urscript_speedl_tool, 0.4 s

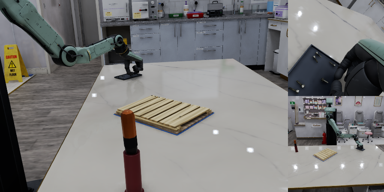R -83 432 1708, 2 100 2, 76 -3 64, 0, tips 22 45 128, 24 69 131, 8 52 89, -13 48 79. Base. Camera 445, -2 32 95, 100 5 0

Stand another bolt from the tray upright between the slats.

speedl(in_tool([0.033, -0.005, 0.019, -0.01, 0.03, -0.35]), a=5)
rq_move(255)
set_thumb([0.000, 0.000, 0.000])
set_index([0.000, 0.000, 0.000])
set_middle([0.000, 0.000, 0.000])
set_ring([0.000, 0.000, 0.000])
set_base([0.000, 0.000, 0.000])
